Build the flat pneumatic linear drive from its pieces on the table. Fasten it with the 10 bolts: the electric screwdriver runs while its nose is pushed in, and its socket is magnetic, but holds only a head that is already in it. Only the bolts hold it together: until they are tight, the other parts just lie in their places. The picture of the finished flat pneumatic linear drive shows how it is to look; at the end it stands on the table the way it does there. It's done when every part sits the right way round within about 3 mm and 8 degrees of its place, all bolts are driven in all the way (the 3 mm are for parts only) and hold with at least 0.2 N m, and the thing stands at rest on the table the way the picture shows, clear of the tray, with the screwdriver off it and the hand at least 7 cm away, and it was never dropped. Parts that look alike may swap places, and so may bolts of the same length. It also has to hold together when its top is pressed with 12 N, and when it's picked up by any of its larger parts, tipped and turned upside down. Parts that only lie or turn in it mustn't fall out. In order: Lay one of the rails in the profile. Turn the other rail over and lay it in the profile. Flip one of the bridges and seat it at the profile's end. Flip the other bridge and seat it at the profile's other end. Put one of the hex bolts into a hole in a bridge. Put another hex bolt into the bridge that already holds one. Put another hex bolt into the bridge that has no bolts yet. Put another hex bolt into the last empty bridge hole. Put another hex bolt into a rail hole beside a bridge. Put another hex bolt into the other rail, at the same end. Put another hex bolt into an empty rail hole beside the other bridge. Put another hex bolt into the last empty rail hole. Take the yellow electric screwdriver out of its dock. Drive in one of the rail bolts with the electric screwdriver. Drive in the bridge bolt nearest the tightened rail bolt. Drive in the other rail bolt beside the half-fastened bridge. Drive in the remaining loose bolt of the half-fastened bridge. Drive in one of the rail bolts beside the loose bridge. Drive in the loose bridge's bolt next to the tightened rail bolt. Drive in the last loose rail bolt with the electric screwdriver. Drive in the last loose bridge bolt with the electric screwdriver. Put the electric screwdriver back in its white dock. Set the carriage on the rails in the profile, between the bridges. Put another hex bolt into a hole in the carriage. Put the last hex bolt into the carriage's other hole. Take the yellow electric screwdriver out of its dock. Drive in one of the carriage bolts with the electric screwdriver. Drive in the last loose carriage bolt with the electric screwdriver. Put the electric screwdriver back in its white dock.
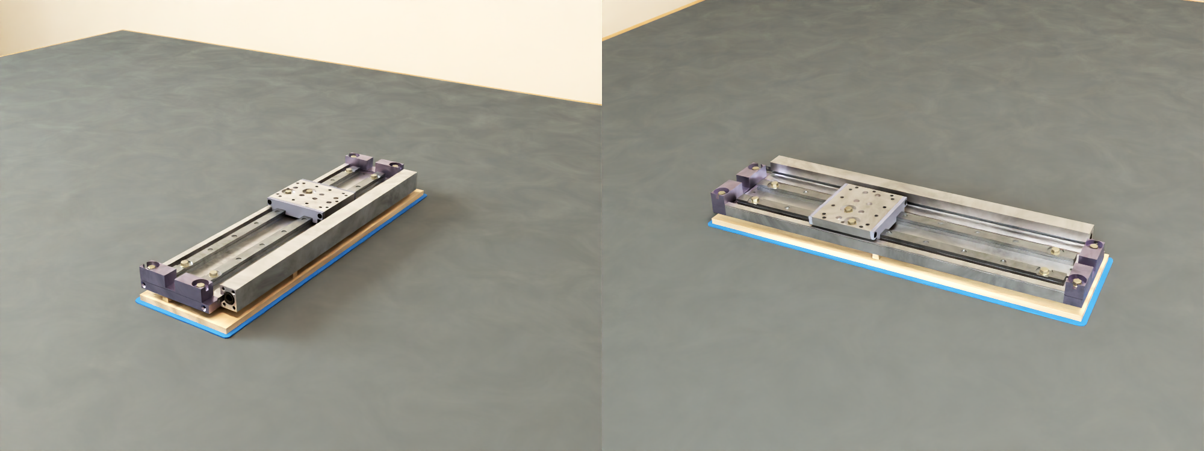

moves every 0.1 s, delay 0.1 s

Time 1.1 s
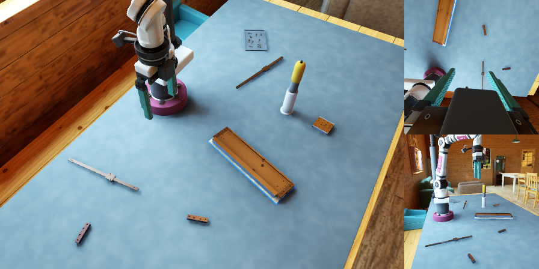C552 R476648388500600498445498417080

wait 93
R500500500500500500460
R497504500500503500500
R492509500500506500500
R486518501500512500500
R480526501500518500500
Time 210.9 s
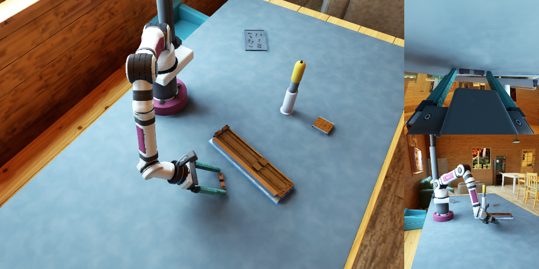C552 R516734383581556516482498598073

R500493500
R500488501500500501500
R500483501499500504500
R501483500498500510500
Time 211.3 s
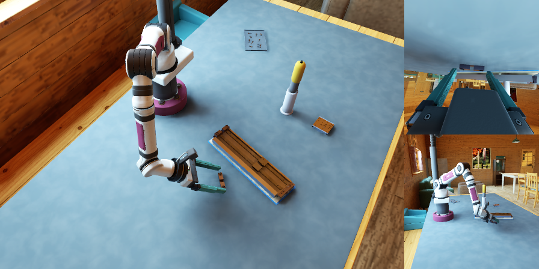C552 R516730384580557516482498598073

R502486500498500516505
R502491501497499522500
R501496501496499527500
R501499500495500529500
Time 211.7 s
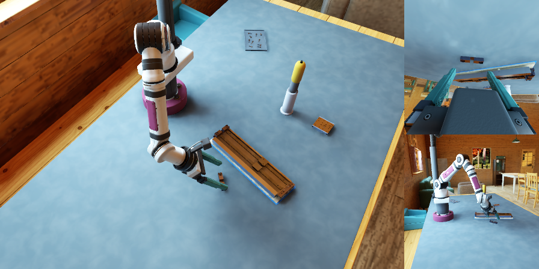C552 R517725384563577513482498598078

R501500499495500530497
R500501499495500530500
R500501498495501528500
R500503498496501524500
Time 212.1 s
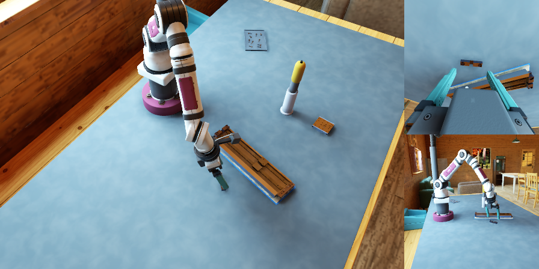C552 R517726384525597507483498598075

R499506499497501520500
R499508500498500514500
R500509500498500507500
R500507500499500503500
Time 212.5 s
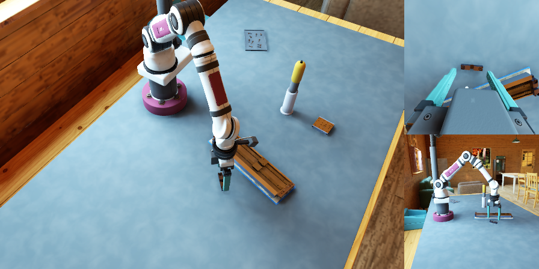C552 R517728383500600503484498599075

hold
hold
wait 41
R500502501
R501505501
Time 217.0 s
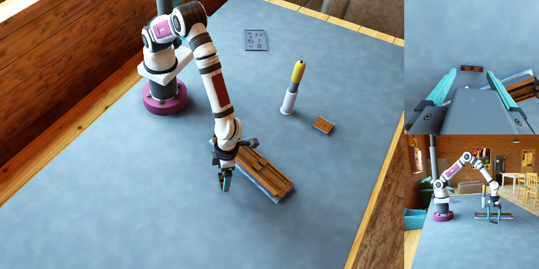C552 R517729383499600502484498599075

R501509501
R500512500
R500511500
R500508500
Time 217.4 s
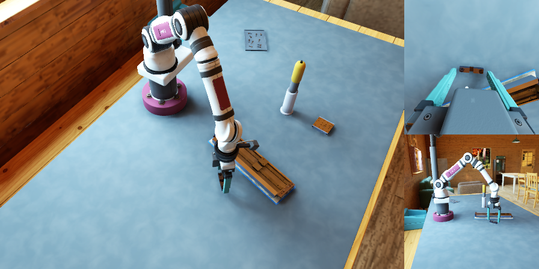C552 R517733384498600502484498599075

R500504500500500500460
R500501500500500500460
R500500500500500500460
R500500500500500500460
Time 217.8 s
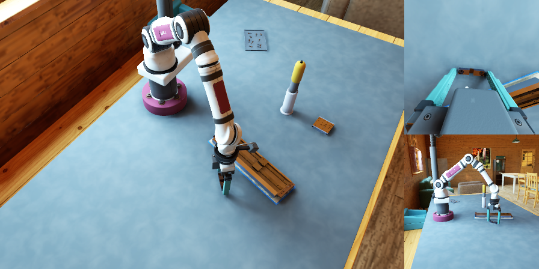C552 R517735384498600502484498599072

R500500500500500500460
R500500500500500500490
R500500500500500500490
R500500500500500500490
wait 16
R500498500
R500494500
R502488499500501500500
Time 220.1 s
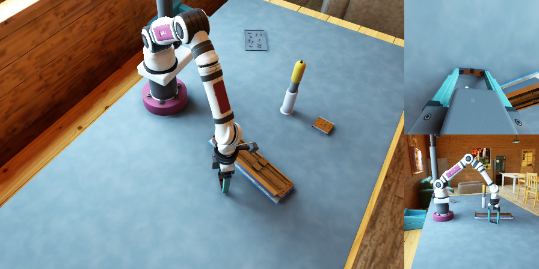C552 R517735384498600502484498599061

R506482498500503500500
R513479497500508500500
R521479496500513500500
R531483494500518500500
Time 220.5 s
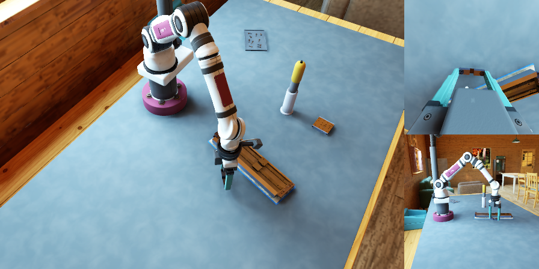C552 R520728383499600502489498599061

R540487492500523499500
R545492491500526499500
R546495492499527499500
R547497492499528499500
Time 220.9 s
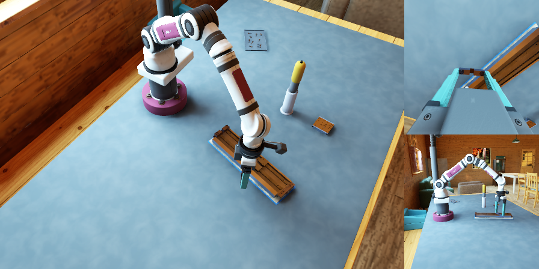C552 R535722380499600503521498598061

R547500491499528499500
R546503491499526499500
R543506491499524499500
R536508493499521499500
